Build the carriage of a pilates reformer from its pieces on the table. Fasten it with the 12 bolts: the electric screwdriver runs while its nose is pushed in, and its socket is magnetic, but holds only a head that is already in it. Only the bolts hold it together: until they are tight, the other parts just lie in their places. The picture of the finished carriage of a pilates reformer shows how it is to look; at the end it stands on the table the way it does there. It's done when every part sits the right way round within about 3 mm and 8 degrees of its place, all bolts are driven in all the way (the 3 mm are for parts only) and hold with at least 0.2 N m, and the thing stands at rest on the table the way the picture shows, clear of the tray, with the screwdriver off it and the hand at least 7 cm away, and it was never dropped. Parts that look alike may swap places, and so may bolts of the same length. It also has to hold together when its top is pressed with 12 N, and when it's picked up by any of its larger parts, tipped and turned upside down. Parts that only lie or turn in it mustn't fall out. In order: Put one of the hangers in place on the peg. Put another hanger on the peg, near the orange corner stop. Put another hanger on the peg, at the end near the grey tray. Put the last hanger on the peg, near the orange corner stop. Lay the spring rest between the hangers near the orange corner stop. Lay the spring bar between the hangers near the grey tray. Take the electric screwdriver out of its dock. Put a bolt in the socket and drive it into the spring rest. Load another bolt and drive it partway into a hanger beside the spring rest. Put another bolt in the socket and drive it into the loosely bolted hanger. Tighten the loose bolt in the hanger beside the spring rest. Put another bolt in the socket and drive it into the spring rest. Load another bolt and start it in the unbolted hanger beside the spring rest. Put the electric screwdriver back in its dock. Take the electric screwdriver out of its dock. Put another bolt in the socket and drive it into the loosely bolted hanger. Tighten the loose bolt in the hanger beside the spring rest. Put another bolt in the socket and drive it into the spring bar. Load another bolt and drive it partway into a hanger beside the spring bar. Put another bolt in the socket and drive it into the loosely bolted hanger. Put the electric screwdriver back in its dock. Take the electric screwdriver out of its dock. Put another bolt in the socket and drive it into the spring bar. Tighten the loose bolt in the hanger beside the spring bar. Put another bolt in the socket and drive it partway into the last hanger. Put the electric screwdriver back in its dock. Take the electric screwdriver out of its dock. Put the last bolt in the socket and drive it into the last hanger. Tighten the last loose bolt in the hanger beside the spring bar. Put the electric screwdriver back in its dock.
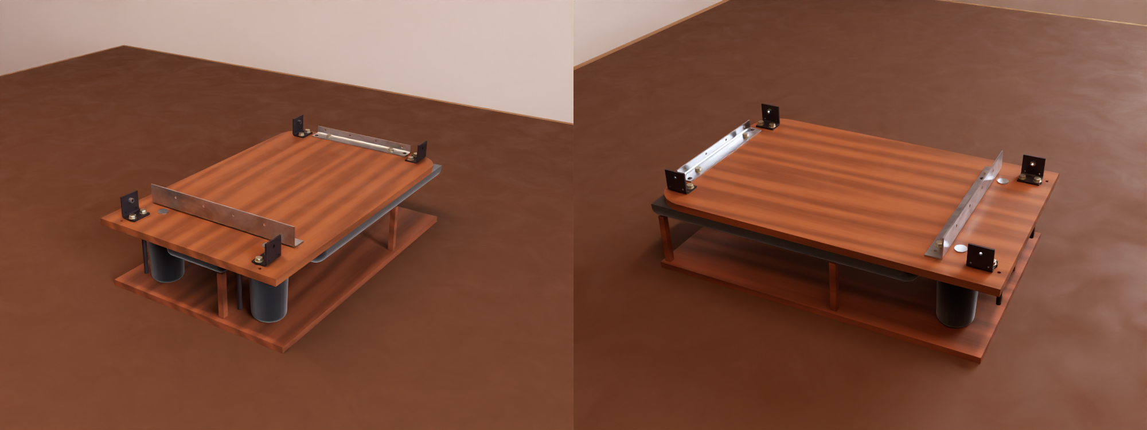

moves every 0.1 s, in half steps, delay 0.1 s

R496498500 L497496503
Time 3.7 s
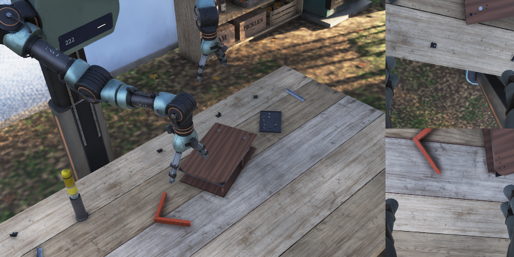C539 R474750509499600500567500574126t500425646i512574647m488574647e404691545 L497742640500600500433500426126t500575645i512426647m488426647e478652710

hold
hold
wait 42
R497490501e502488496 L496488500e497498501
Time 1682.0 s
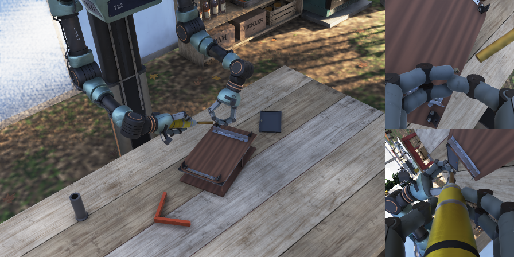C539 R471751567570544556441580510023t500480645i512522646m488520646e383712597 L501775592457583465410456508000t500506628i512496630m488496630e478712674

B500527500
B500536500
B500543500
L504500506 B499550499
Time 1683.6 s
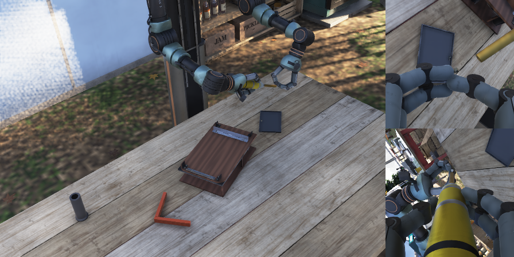C539 R544751626570545556441580510023t500480645i512522646m488520646e456712657 L574775651456583465410456508000t500506628i512496630m488496630e552712734

B500532499
L494498498501500498500 B500523499
B500514500
L493496497
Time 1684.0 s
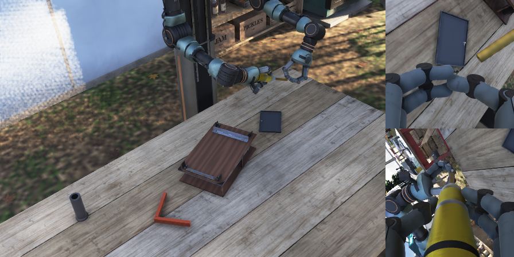C539 R554751635570545556441580510023t500480645i512522646m488520646e465712664 L585775660457583465410456508000t500506628i512496630m488496630e560712741

hold
hold
hold
hold
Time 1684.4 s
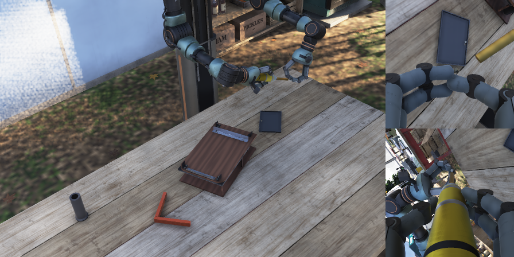C539 R553751634570544556441580510023t500480645i512522646m488520646e465712664 L584775659457583465410457508000t500506628i512496630m488496630e560712741

hold
hold
hold
L497498501
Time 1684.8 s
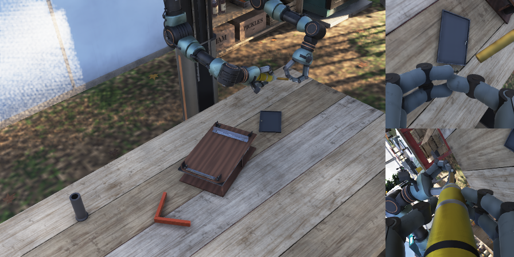C539 R554751635570544556441580510023t500480645i512522646m488520646e465712664 L584775660457583465410457508000t500506628i512496630m488496630e560712741

hold
hold
hold
hold
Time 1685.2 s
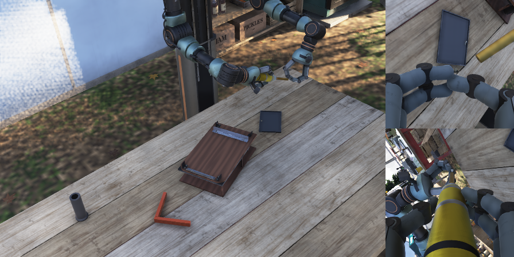C539 R554751634570544556441580510023t500480645i512522646m488520646e465712664 L584775659457583465410457508000t500506628i512496630m488496630e560712741

hold
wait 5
Ri500478492
hold
hold
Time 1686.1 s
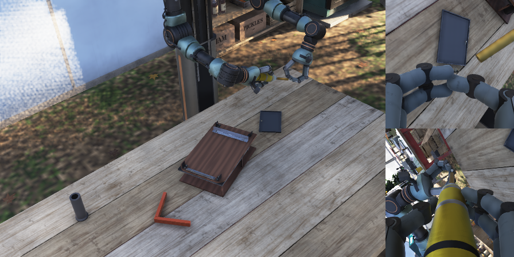C539 R554751634570544556441580510023t500480645i512522646m488520646e465712664 L584775659457583465410457508000t500506628i512496630m488496630e560712741

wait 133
R502500505
R508506508
R511510509
R511510509
R509506510
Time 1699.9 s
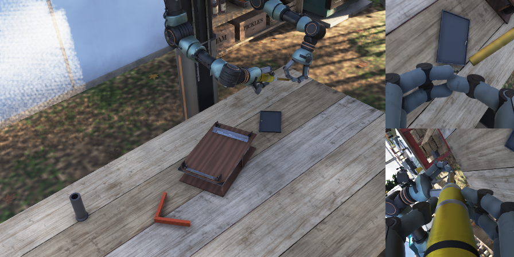C539 R556753636570544556441580510023t500480645i512522646m488520646e467712665 L584775659457583465410457508000t500506628i512496630m488496630e560712741

R507502509 L499496502
R504500506
hold
hold
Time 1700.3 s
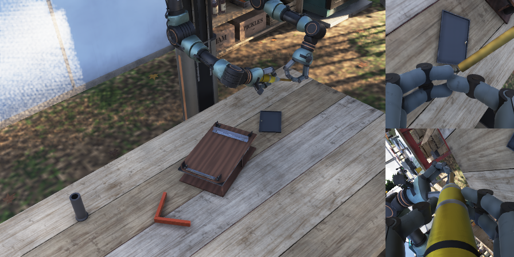C539 R557755637570544556441580510023t500480645i512522646m488520646e468712665 L584775659457583465410457508000t500506628i512496630m488496630e560712741

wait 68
R499496502
R500496504
R500498504498498499500
R500498504490494492500
R502498505481488483500
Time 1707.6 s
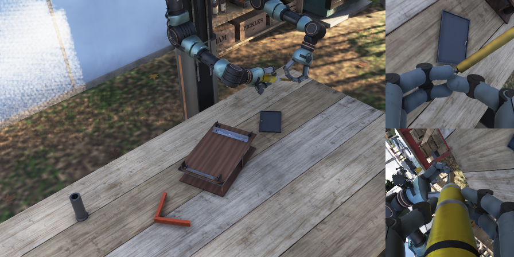C539 R558755637570545556442581508023t500480645i512522646m488520646e469712666 L584775659457583465410457508000t500506628i512496630m488496630e561712741

R500498504477484482500
R501498503475484481500
R501498503475484481500
R498500504477484482500
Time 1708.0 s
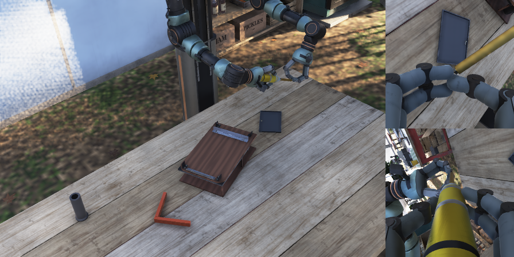C539 R558755638570545556454588487023t500480645i512522646m488520646e469712666 L584775660457583465410457508000t500506628i512496630m488496630e561712741

R498500504478484480500
R498498504476484479500
R498498504475484481500
R500498504480486485500
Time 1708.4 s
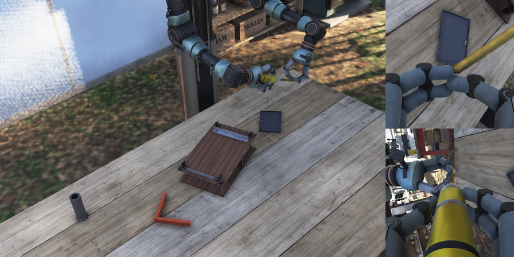C539 R558755638569545557470589467023t500480645i512522646m488520646e469712666 L584775660457583465410457508000t500506628i512495630m488496630e561712741

R500498504498498499500
R499496502516510513500
R499496502525516519500
R499498502526518521500
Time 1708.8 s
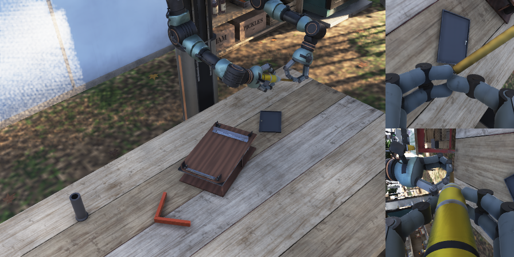C539 R558755638569545557467589469023t500480645i512522646m488520646e469712666 L584775660457583465410457508000t500506628i512495630m488496630e561712741

R499498502528518522500
R501496503528518522500
R501496503526518521500 L497500501
R501496503527518520500
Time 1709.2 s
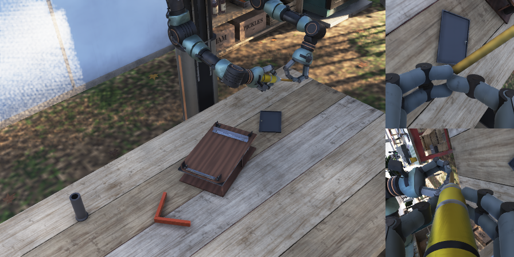C539 R559755638570545556450586493023t500480645i512522646m488520646e469712666 L584775660457583465410457508000t500505628i512495630m488496630e561712741

R499496502527518520500 L497496501
R499496502527518520500 L497498501
R501498503526518521500
R501498503526518521500
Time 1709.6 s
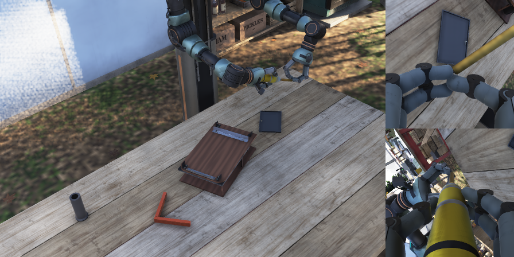C539 R559755638570545555438576517023t500480645i512522646m488520646e469712666 L584775660457583465410457508000t500505628i512495630m488496630e561712741

R499496502527518520500 L500496500
R499498502527518520500
R499498502526518521500 L497496501
R499498502526518521500
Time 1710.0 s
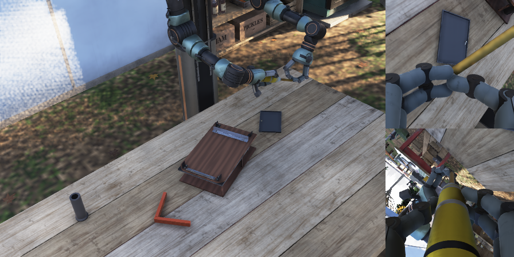C539 R559755637571545555431560541023t500480645i512522646m488520646e469712666 L584775660457583465410457508000t500505628i512495630m488496630e561712741

R499498502525516519500
R499498502525516519500
R499496502514510512500
R497496501503502503500 L497500501
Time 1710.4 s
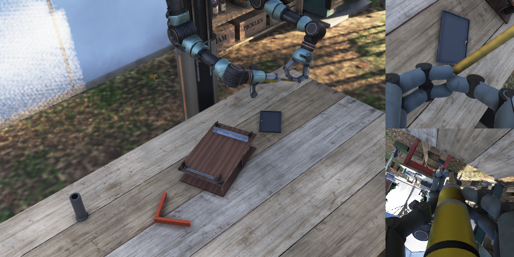C539 R559755637571545554430540559023t500480645i512522646m488520646e469712666 L584775660457583465410457508000t500505628i512495630m488496630e561712741

R493492497490492492500
R487490495479486483500
R486488492474484479500 L499496502
R484488491474482479500
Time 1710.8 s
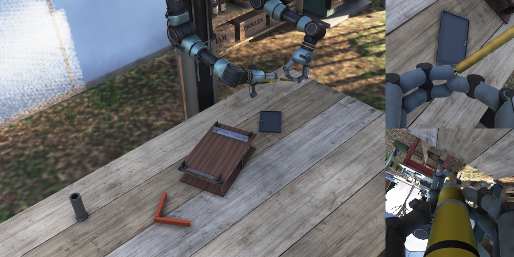C539 R558754636571545554430551550023t500480645i512522646m488520646e467712666 L584775659457583465410457508000t500506628i512496629m488496630e560712741

R484488491473482480500 L499500502
R486488492477484482500
R491492496487490488500
R496494498495496496500
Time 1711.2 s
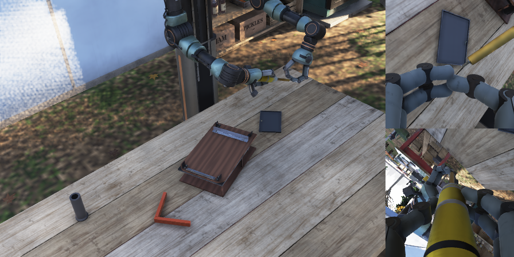C539 R555752634570545555433568531023t500480645i512522646m488520646e465712664 L584775659457583465410457508000t500505628i512496629m488496630e560712741

hold
hold
hold
hold
hold
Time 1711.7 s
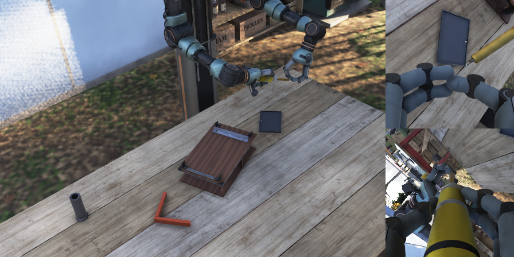C539 R555752634570545555433568530023t500480645i512522646m488520646e465712664 L584775659457583465410457508000t500505628i512496629m488496630e560712741

hold
hold
hold
hold
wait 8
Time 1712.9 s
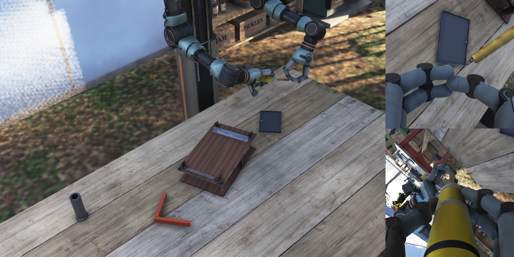C539 R555752634570545555433568530023t500480645i512522646m488520646e466712664 L584775659457583465410457508000t500505628i512496629m488496630e560712741

hold
hold
hold
hold
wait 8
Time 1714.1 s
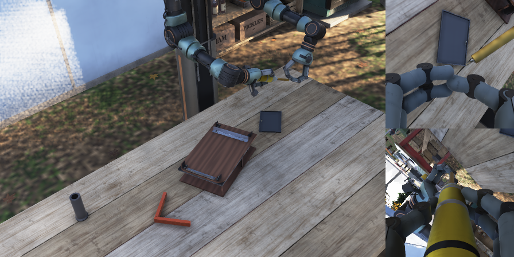C539 R555752634570545555433568530023t500480645i512522646m488520646e465712664 L584775659457583465410457508000t500505628i512496629m488496630e560712741

hold
hold
hold
hold
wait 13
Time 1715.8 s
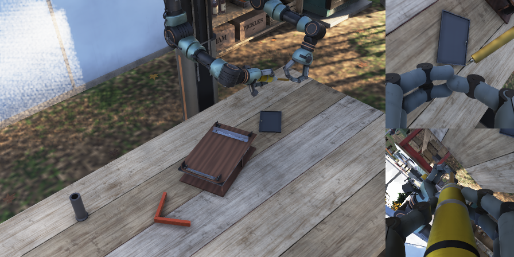C539 R555752634570545555433568530023t500480645i512522646m488520646e466712664 L584775659457583465410457508000t500505628i512496629m488496630e560712741

hold
hold
hold
hold
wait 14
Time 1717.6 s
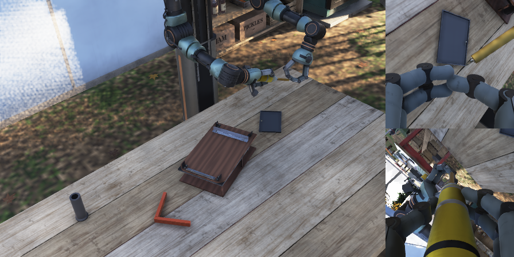C539 R555752634570545555433568530023t500480645i512522646m488520646e465712664 L584775659457583465410457508000t500505628i512496629m488496630e560712741

hold
hold
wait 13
R496500500498500504500
R494504493492498514500
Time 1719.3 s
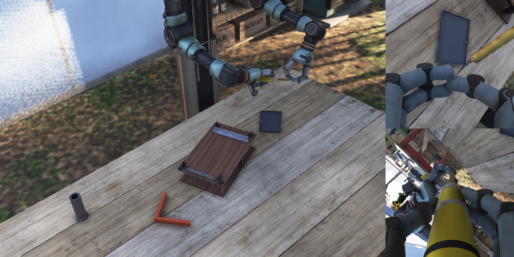C539 R554752634570545555433568529023t500480645i512522646m488520646e465712664 L584775659457583465410457508000t500505628i512496629m488496630e560712741

R488508482486498529500
R480512464480502544500
R472514447473508554500
R467510434472514558500
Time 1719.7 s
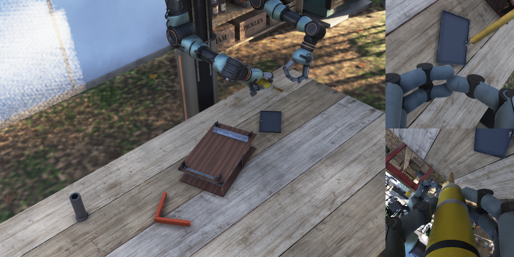C539 R550756626552572546415548522023t500480645i512522646m488520646e470711662 L584775659457583465410457508000t500505628i512496629m488496630e560712741

R463500428471520555500
R458488424470526552500
R454476423468530552500
R453468424468532547500
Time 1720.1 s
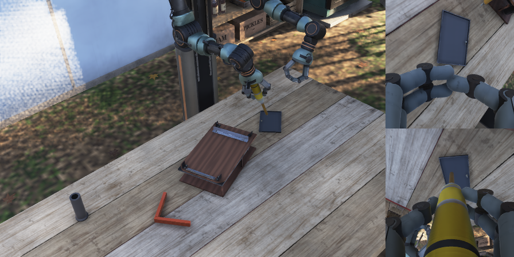C539 R541756609524595520407517533023t500480645i512522646m488520646e477709659 L584775659457583465410457508000t500505628i512496629m488496630e560712741

R458468439471532538500
R467472454477528529500
R477482473486518518500
R487490488492508510500
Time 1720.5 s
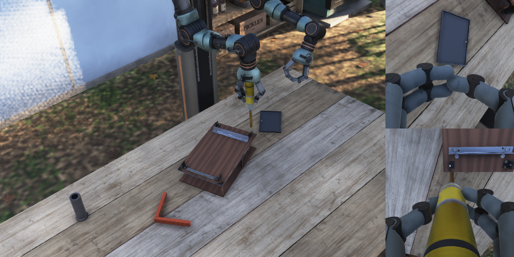C539 R533751598505600502412504548023t500480645i512522646m488520646e481708658 L584775659457583465410457508000t500505628i512496629m488496630e560712741

R494494498
R499496502500500500500
hold
hold
